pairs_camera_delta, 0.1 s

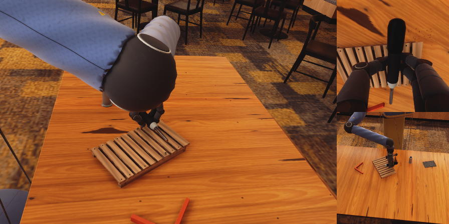R -83 36 1009, -10 81 58, 83 -25 50, 5, tips 0 -15 176, 15 13 178, -15 12 178. Base. Camera 708, 10 -81 -58

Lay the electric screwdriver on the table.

position x=+2 y=-14 z=-9 rotation rx=+0.0 ry=+0.0 rz=-0.1 grip=-5 thumb thumb_x=+0 thumb_y=+3 thumb_z=-1 index index_x=+0 index_y=-2 index_z=-1 middle middle_x=+0 middle_y=-1 middle_z=-1 | base forward=+0 left=+0 turn_left=+0.0
